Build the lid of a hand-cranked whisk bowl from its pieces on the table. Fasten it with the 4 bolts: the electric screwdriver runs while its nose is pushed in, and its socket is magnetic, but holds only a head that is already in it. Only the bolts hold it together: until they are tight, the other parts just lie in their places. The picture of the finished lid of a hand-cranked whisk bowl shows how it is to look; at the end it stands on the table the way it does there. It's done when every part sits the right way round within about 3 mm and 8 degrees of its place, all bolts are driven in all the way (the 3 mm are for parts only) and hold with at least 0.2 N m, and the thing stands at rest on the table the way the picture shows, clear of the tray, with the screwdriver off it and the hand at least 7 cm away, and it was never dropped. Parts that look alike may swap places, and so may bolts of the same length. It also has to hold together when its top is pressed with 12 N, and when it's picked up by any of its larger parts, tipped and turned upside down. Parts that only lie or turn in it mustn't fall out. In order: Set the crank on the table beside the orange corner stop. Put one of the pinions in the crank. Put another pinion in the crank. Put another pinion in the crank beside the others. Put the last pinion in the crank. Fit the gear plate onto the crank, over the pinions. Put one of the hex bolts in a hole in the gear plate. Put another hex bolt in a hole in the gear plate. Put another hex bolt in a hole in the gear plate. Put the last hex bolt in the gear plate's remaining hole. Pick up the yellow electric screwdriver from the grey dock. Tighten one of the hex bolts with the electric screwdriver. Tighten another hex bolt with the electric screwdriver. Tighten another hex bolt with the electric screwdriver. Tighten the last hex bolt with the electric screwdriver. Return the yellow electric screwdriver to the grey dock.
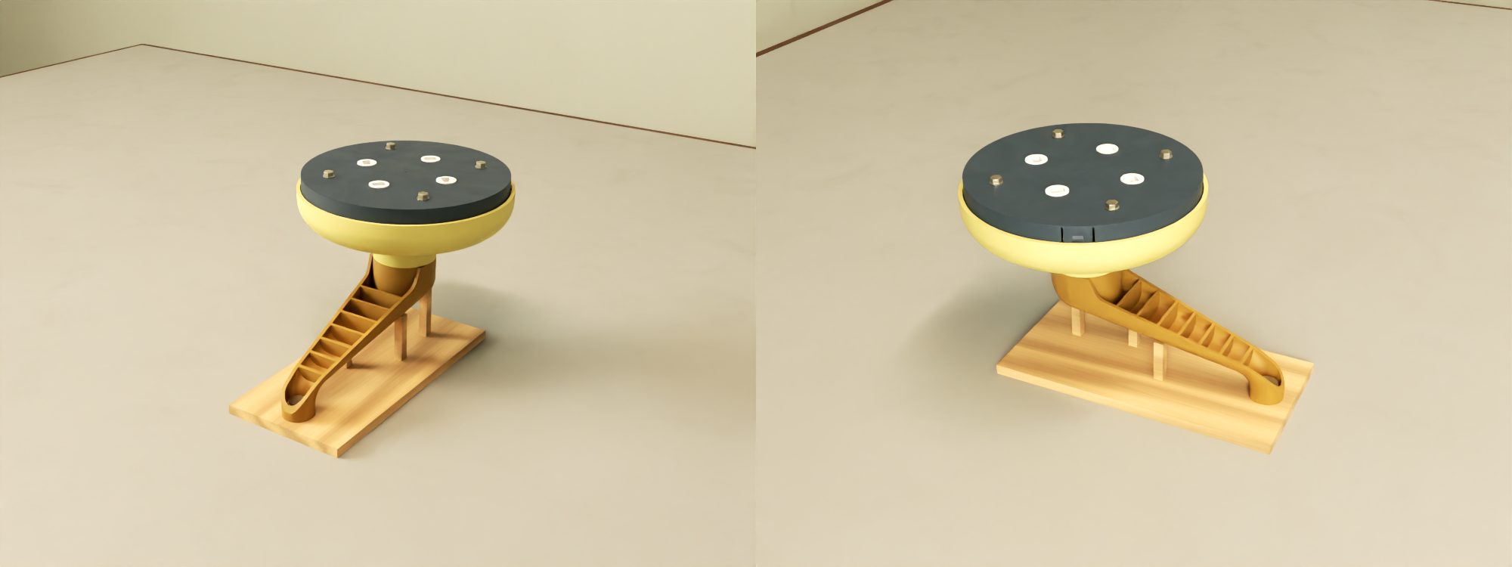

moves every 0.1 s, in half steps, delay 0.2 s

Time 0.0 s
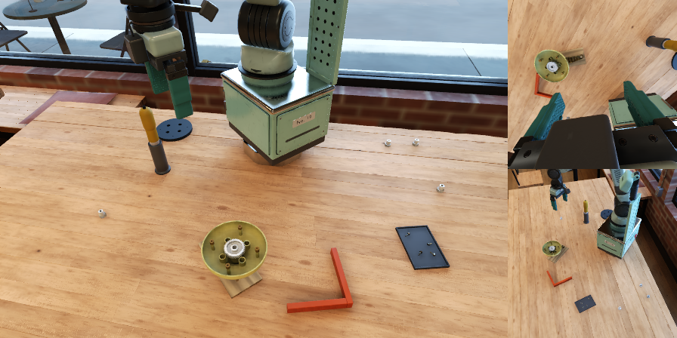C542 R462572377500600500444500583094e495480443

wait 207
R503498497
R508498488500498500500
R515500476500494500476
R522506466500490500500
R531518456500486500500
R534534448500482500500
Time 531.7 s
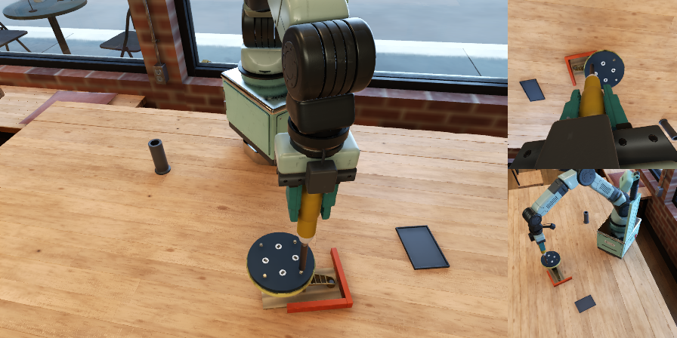C542 R517592327500600501400500492034e501503401

hold
hold
hold
hold
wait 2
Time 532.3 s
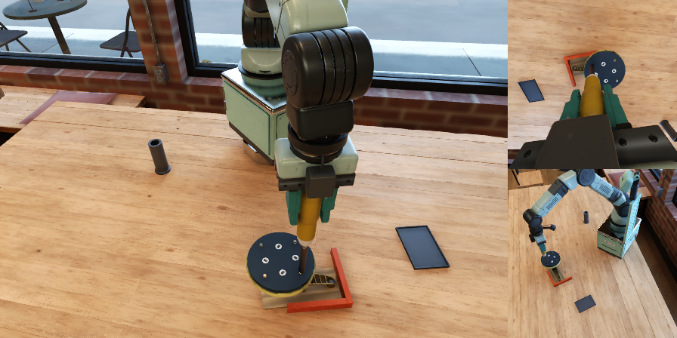C542 R517593327500600501400500492034e501503401

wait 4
R500500500
R500502500
R500506500
R500506500
R500506500
R500506500
hold
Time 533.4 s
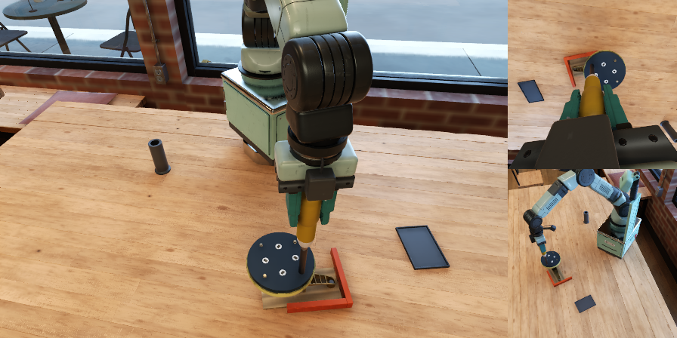C542 R517594327500600501400500492034e501503400

hold
R500504500
hold
R500506500
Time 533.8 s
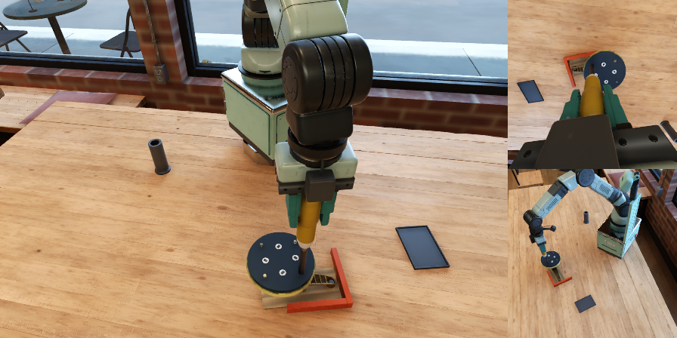C542 R517595327500600501400500492034e501504400

hold
R500508500
R500508500
R500510500
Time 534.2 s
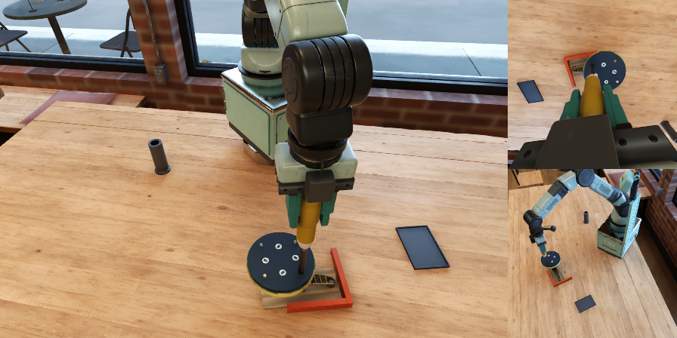C542 R517595327500600501400500492034e501504400

hold
R500510500
hold
hold
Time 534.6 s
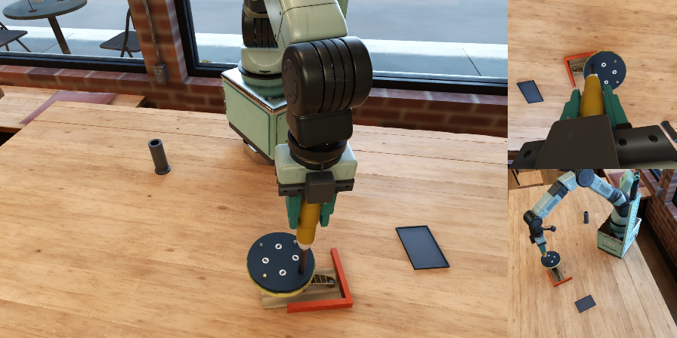C542 R517595327500600501400500492034e501504400

hold
R500508500
R500510500
hold
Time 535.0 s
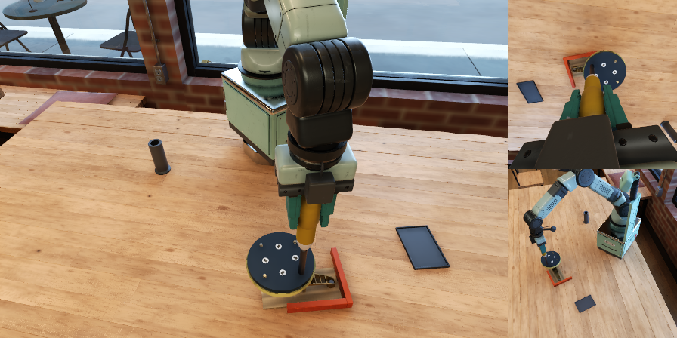C542 R518596327500600501400500492034e501504400

hold
hold
hold
hold
